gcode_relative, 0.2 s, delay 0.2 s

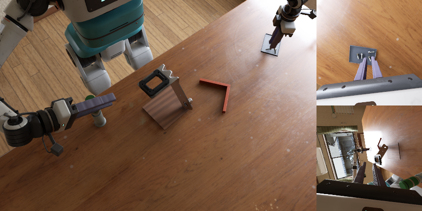R 447 -200 1076, 0 94 -33, -27 -32 -91, 25. L 451 592 805, -1 -1 -100, 80 -60 0, 17. Base. Camera 868 -302 1828, -38 25 -89, 55 83 0

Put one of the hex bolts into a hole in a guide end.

T2 G91 G1 X0.9 Y0.1 Z-0.4
